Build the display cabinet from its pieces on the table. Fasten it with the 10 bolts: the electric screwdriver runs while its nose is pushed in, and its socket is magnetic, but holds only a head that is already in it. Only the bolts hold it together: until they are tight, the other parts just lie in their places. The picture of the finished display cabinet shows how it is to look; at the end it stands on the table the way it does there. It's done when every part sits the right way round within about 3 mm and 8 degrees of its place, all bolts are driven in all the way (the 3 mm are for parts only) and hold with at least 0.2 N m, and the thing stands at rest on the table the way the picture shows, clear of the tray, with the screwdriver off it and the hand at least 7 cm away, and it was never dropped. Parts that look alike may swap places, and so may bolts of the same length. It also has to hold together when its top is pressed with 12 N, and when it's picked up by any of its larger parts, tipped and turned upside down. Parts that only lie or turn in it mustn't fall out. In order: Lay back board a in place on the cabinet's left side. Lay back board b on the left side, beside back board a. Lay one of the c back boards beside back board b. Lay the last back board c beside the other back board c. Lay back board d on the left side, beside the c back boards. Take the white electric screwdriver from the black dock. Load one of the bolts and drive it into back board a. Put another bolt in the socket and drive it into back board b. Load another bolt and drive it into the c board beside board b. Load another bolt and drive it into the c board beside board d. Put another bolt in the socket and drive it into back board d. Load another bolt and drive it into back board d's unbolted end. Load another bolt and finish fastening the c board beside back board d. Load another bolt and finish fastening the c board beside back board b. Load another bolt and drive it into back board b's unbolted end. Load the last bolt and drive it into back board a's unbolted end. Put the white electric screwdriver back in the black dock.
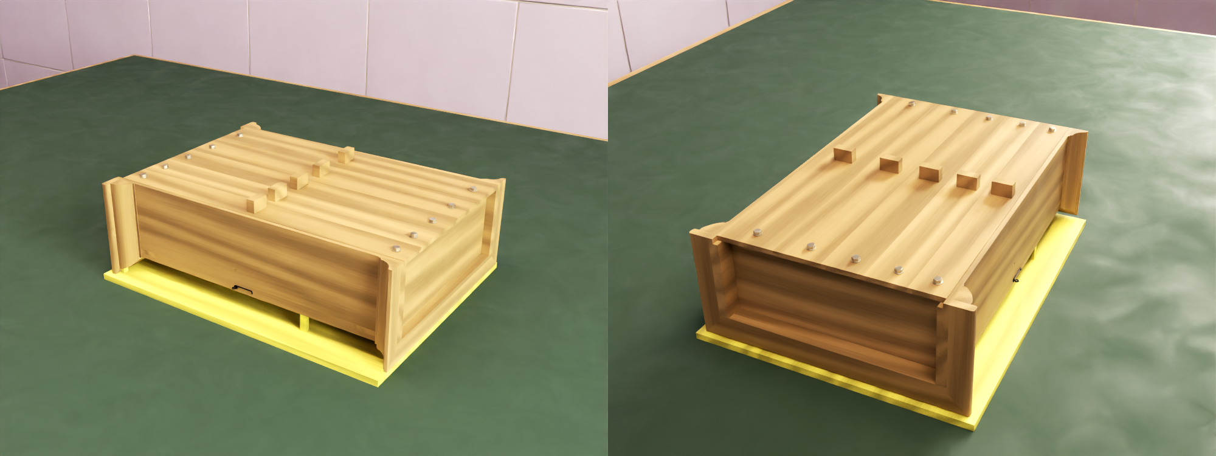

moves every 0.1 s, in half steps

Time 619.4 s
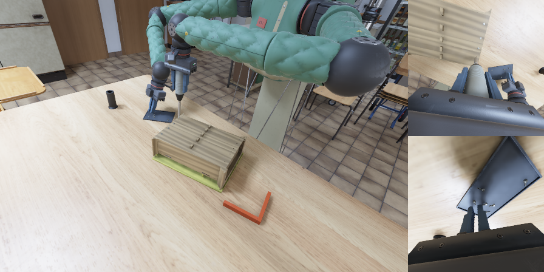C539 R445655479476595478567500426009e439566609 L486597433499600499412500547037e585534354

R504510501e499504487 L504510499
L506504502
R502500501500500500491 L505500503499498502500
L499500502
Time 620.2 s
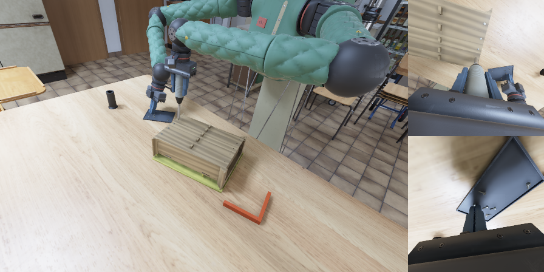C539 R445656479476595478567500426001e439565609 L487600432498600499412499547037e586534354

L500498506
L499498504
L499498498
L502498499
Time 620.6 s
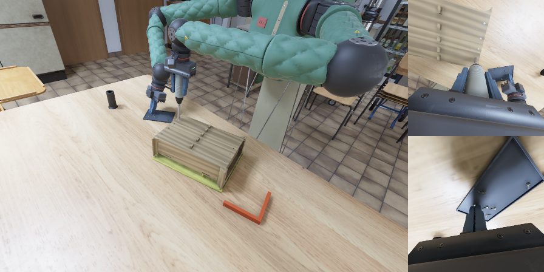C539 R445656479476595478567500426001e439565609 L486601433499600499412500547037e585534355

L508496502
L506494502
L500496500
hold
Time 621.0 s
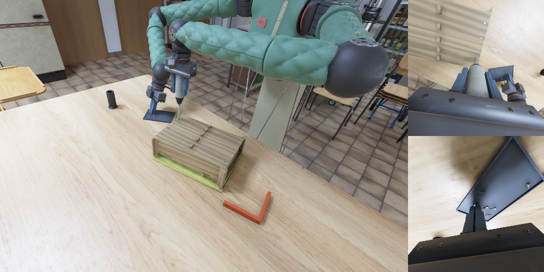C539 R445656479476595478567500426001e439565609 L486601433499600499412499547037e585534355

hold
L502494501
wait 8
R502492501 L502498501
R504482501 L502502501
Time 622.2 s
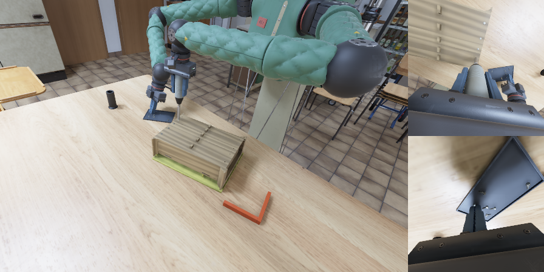C539 R445656479476595478567500426001e439565609 L486601433499600499412500547037e585534355

R502464501503504497500 L504504501
R502448501506510493500 L504504501
R506444502513520483500 L504504501
R509448504522532471500 L504504501
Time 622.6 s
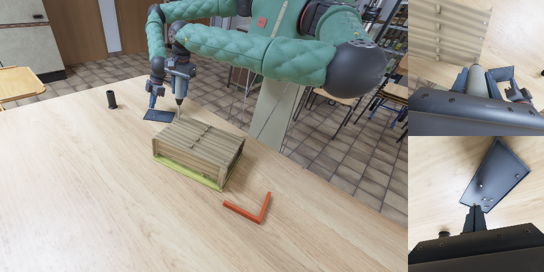C539 R446647480481597485561499421001e438561607 L486602433499600499412499547037e585535355

R512450503524538463500 L502504501
R515452500524542457500 L502506501
R513450497521544454500
R512454495517544453500 L503504503
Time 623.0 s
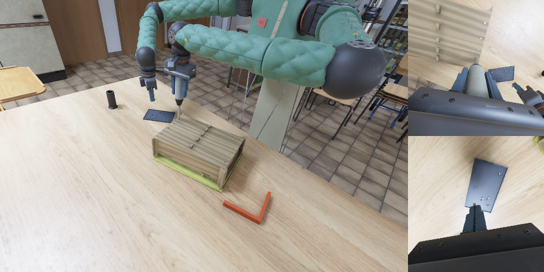C539 R449636480511599503534499406001e436559601 L486603433499600499412500547037e585535355

R513454491513544450500
R514454487509544451500
R515454481505544450500
R521456477499544448500
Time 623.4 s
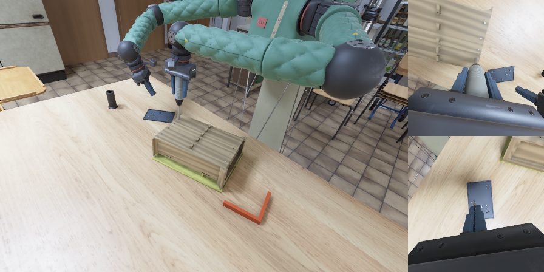C539 R451628477543590502504500400001e437562601 L486603433499600498412500547037e585535355

R527460470494544451500e511532507
R533466468491542454500
R537472469488538460500
R537478470487534463500
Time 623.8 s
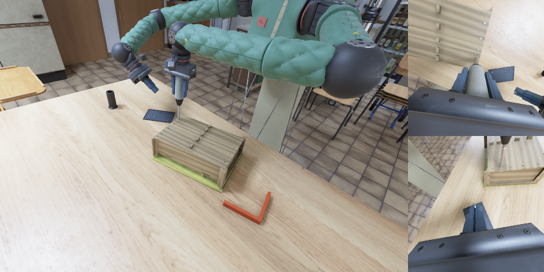C539 R459619470572566477469500405001e440569606 L486603433499600498412500547037e585535355

R534482472489528470500
R533488476490524477500
R532494482491514485500
R526498486
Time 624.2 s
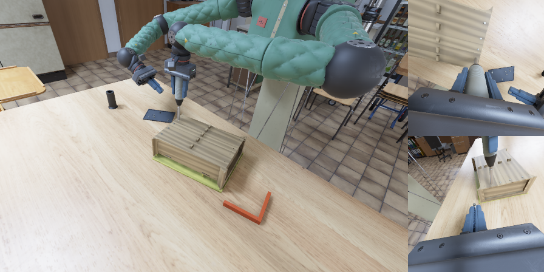C539 R464616465576551461454501411001e443576610 L486603433499600498412500547037e585535355

R517498492
R509498496
hold
hold
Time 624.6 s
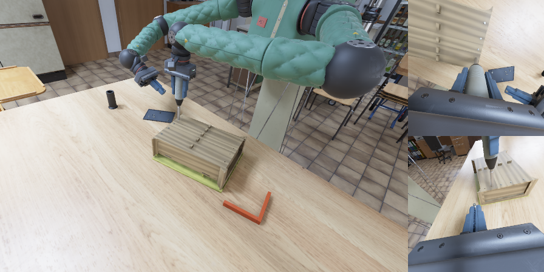C539 R467617463577550460453500412001e443577609 L486603433499600498412500547037e584535355

hold
hold
hold
hold
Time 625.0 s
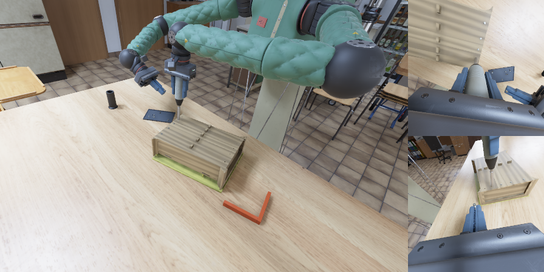C539 R467617463577550460453500411001e443577609 L486603433499600498412500547037e584535355

hold
hold
hold
L504502501
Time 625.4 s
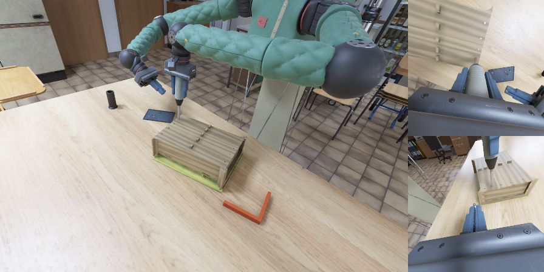C539 R467617463577550460453500411001e443577609 L486603433499600498412500547037e585535355

hold
hold
L502504501
hold
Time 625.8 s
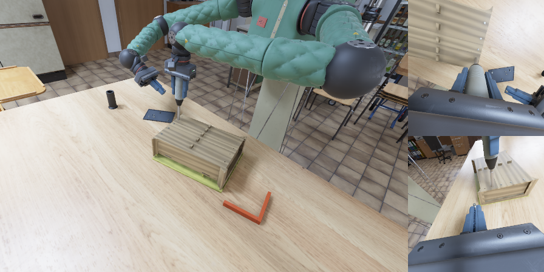C539 R467617463577550460453500411001e443577609 L486603433499600499412500547037e585535355

hold
hold
hold
L504504501
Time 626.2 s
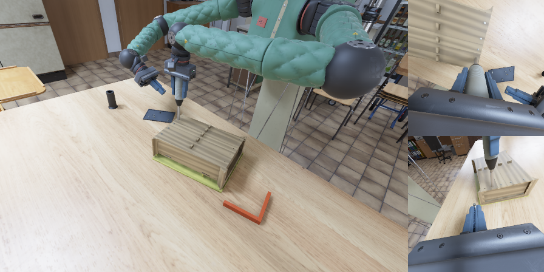C539 R467617463577550460453500411001e443577609 L486603433499600499412500547037e585535355

hold
L502504501
hold
hold
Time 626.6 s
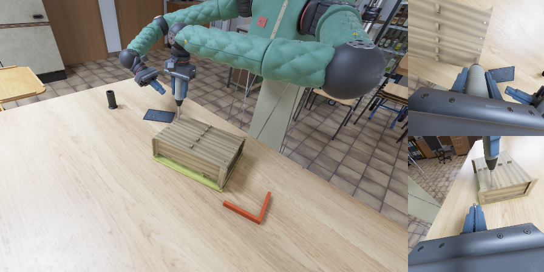C539 R467617463577550460453500411001e443577609 L486603433499600499412500547037e585535355

hold
hold
hold
hold
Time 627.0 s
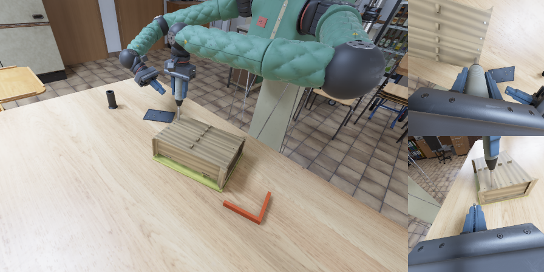C539 R467617463577550460453500411001e443577609 L486603433499600499412500547037e585535355

hold
hold
hold
hold
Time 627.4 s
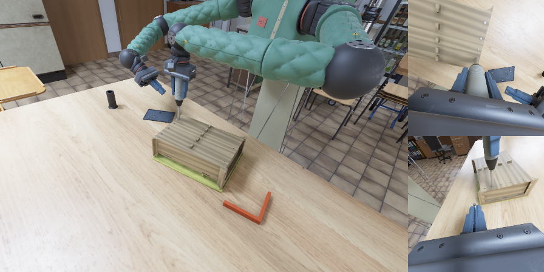C539 R467617463577550460454500411001e443577609 L486603433499600499412500547037e585535355

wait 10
L504500501
L504492501
L504480501
L504462499
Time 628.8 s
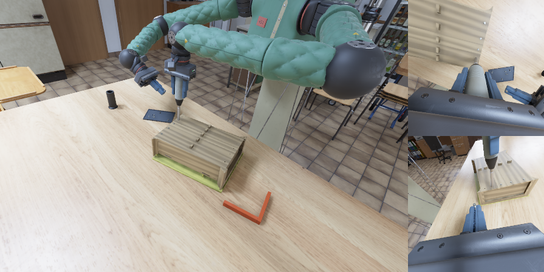C539 R467617463577550460453500411001e443577609 L486602433499600499412500547037e585535355

L504440501
L497430512
L487426527
L473436549e442472524
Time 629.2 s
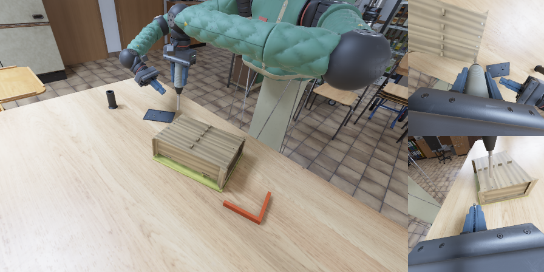C539 R467616463577550460453500411001e443576609 L485590434499600499412499547037e583529355

L460450566
L455462569
R502500501500502500500 L457472567
R502496501 L462474558e434490538
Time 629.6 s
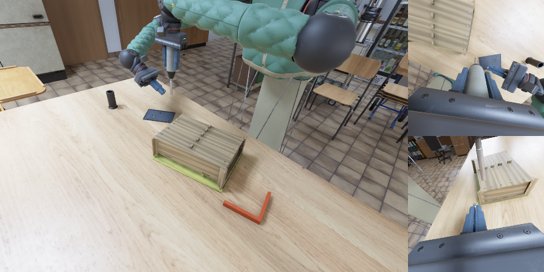C539 R467617463577550460453500412001e443575609 L476581448499600499412500547037e567525363

Re494510490 L470476552
L474476545e450494534
L480482536
L485484525
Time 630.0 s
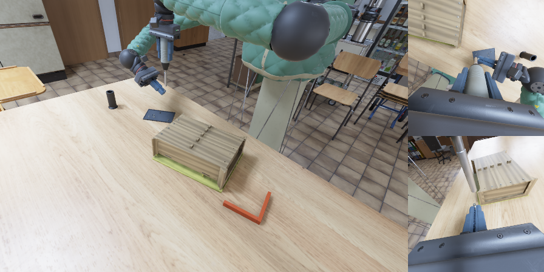C539 R467617463577550459453500412001e443576610 L469577459499600499412500547037e557522370

L493494517
hold
L502496501
hold
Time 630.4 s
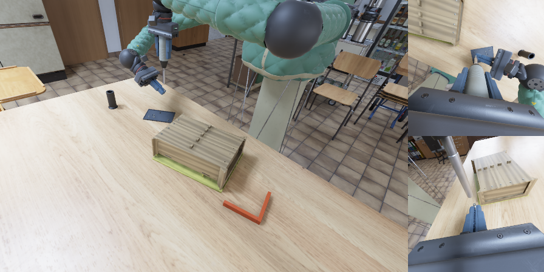C539 R467617463577550459453500412001e443576609 L467576462499600499412499547037e555522371

hold
hold
hold
hold
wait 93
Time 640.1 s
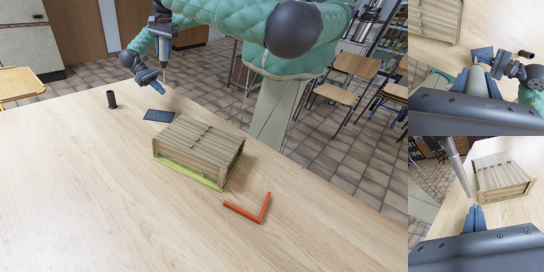C539 R467617463577550459453500412001e443576610 L467576462499600499412499547037e555522371

hold
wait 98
L500496494505490497500
L494500482512472493500
L489506470518456486500
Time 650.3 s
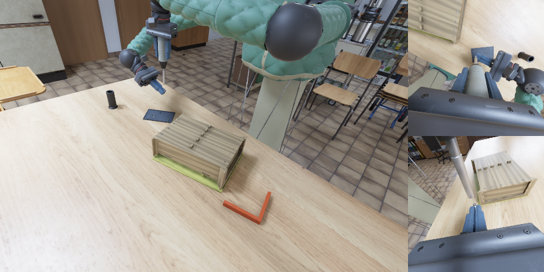C539 R467617463577550459453500412001e443576609 L466577461502600504407500538037e556524371

L488510466524448481500e510538492
Re499504487 L489516470522448479500
L490518477518454478500
L493516486512466485500
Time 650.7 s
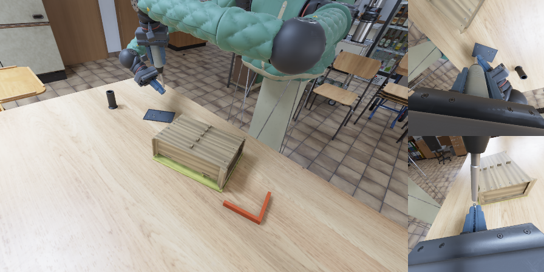C539 R467616463577550459453500412001e443575610 L462581454513597523401513501037e559529368

L502518494506486493500
R502494501 L502506499
L504502501
L505498503498500501500
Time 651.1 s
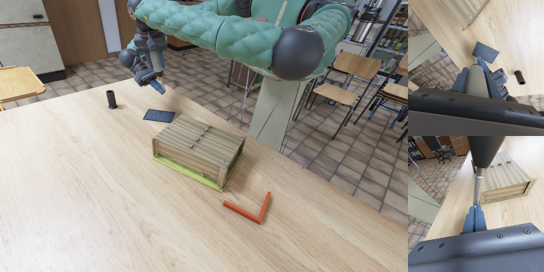C539 R467616463577550459453500412001e443576610 L462584454514595526401516495037e559533368

L507494506495500503500
L510492515488500507500
L518490525476500512500
L520490532469500517500
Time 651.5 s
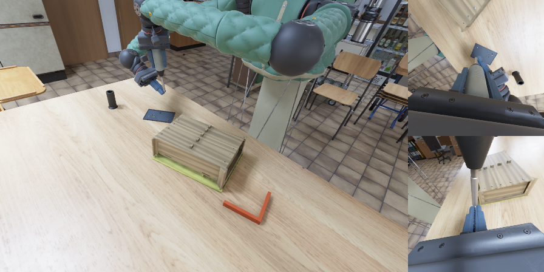C539 R467617463577550459453500412001e443576610 L464584457509598516401510494037e558529369

L519492536469500517500
L516496527476508512500
L510496511488524505500
L504496499498534501500
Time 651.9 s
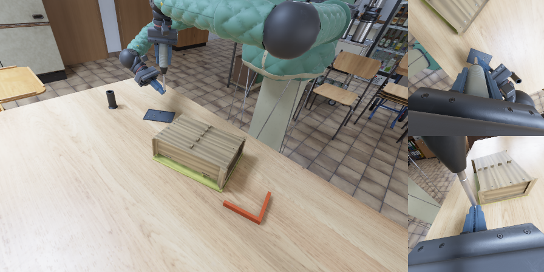C539 R467617464577550459453500412001e443576609 L467583463500600498400500501037e554522372

L503496497500536500500
L504496499500536500500e495504503
L504496501500536500500
L504496501500536500500
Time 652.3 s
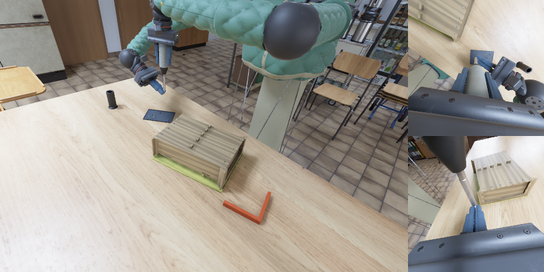C539 R467616463577550459453500412001e443575609 L467583462500600499404500529037e554522372

R504496501 L504496501500536500500
L504496499499536502500
L504496499499536502500
L502496499500536500500e498506501
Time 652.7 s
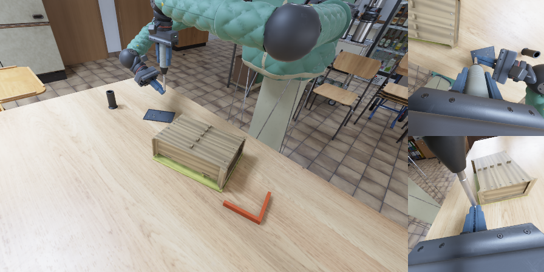C539 R467616463577550459453500412001e443575610 L467583462499600499416500554037e554523371

L502496499500536500500
L502494499500536500500
L502492499499534502500
L504494499499536502500e498504501
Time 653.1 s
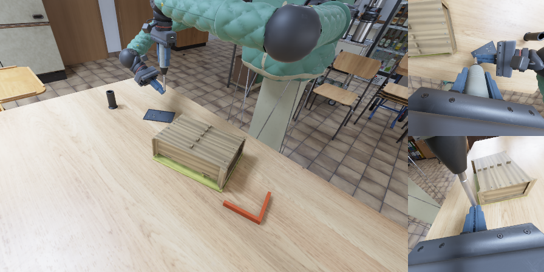C539 R467616463577550459453500412001e443576610 L467583462499600499434500575037e555524371

L504494499500536500500
L502494501500536500500
L502496501499536502500
L504496501499526502500
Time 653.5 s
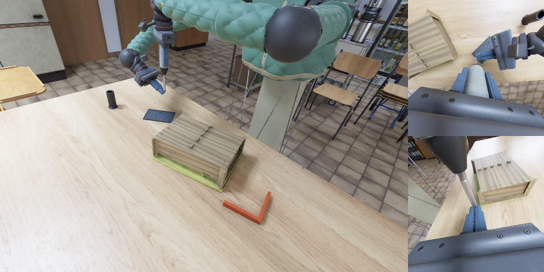C539 R467616463577550459453500412001e443576610 L467583462498600500457500590037e555524371

L504496501499512502500
L504496501
hold
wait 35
R502496499500500500514
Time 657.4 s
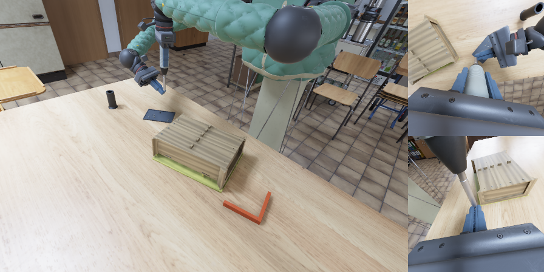C539 R467616463577550459453500412001e443576610 L467584462498600499462500593037e555524371

R502498499500500500508
hold
hold
hold
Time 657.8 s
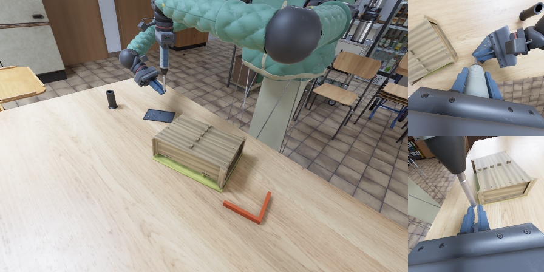C539 R467617463577550459453500412009e443576609 L467584462498600499462500593037e555524371

R499496504 L507492498
R489494510 L512486493
R473498516 L520480489
R459504520501500502500 L525476484501496498500e518492488
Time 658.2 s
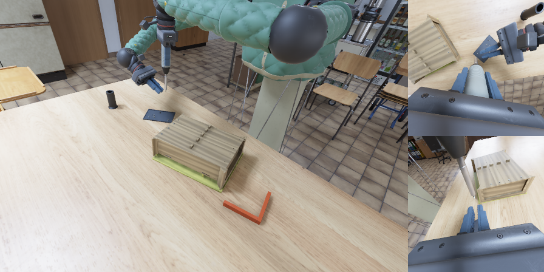C539 R464616465577550459453500412009e443575611 L469582461498600499462500593037e557524369

R454524527510498517500 L532480473501486498500
R452546533521498539500 L537486460500472500500
R464556528527496553500e482450481 L543498454500460500500
R473560522530496560500 L548510453500452500500
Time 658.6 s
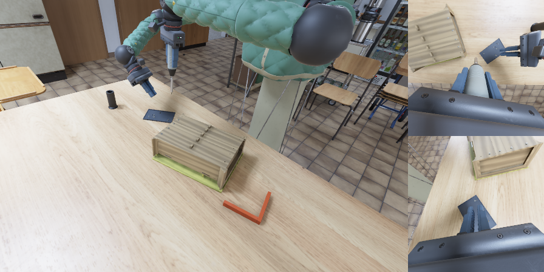C539 R453628472558576471455500411009e440568612 L478581452498600499440500580037e567522364

R479560517529496562500 L547516457500448500500
R481560516530496560500 L544522460500450500500
R482554514527496555500 L538522465500458500500
R484552512523498552500 L535524470500466500500e536516483
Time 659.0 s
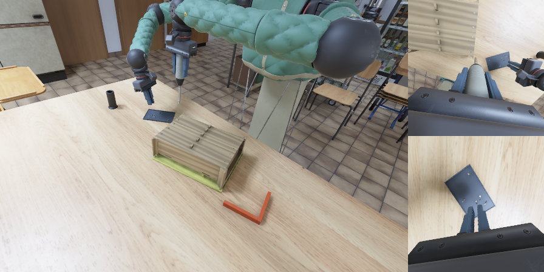C539 R448642476521597491457500410009e437561605 L486587443499600499416499555037e578525358

R492546508520498542500 L525524476500476500500
R496542507515498531500 L519522484500488500500
R499536504509498519500 L513522491
R499524504 L507516498500498500500
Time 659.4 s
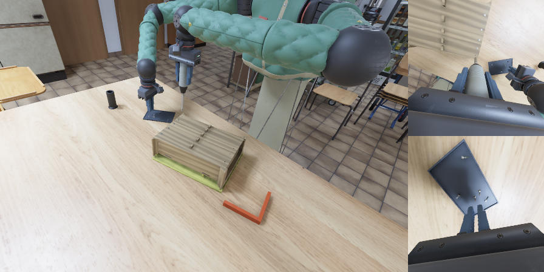C539 R447650477501600500458500409009e436560598 L489592440499600499412499547037e583528355

R501512502 L504508501
R501504502
hold
hold
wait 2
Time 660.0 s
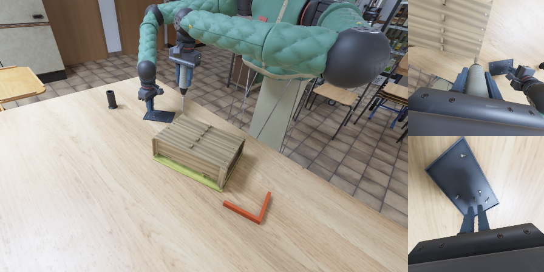C539 R446652477501600500458500409009e436561597 L490594440499600499412499547037e583529355

L502496501
hold
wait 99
R507500498 L502502499
R510506494 L502510499
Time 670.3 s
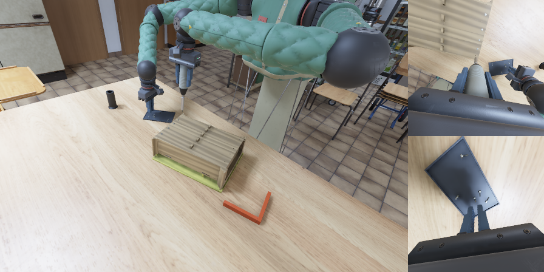C539 R447652477501600500458500409009e436562597 L490594440499600499412499547037e583529355

R510512492 L502514499
R508516494 L502516499
R507516498499500502500 L502516499
R504512499 L502510501
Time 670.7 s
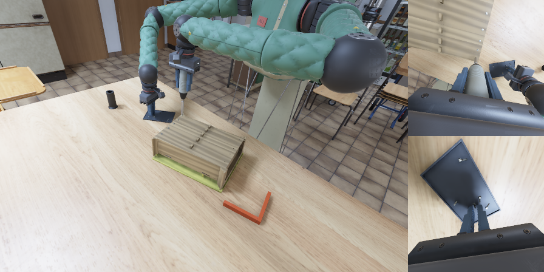C539 R448656475500600500458500409009e437564595 L490599439499600499412499547037e583532355

R504504501 L503504505
R502500501500500500491 L504500507
L501498502
L497498495
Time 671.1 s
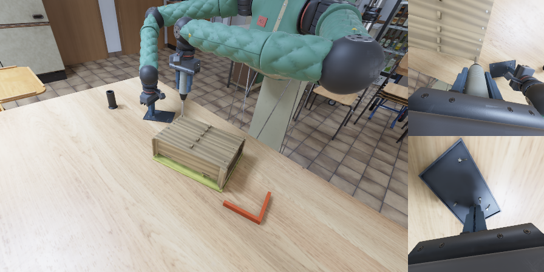C539 R448657475500600500458500409002e437564595 L490600440499600499412499547037e583533355

L500498494e496498501
Re497502489 L507498498
L506498502
R502500501 L500496506
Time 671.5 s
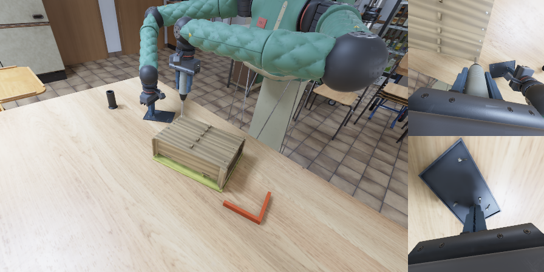C539 R448657475500600500458500409001e436564594 L490600439499600499412499547037e583531355

L499498502
L501494496
L505494497
L508496502
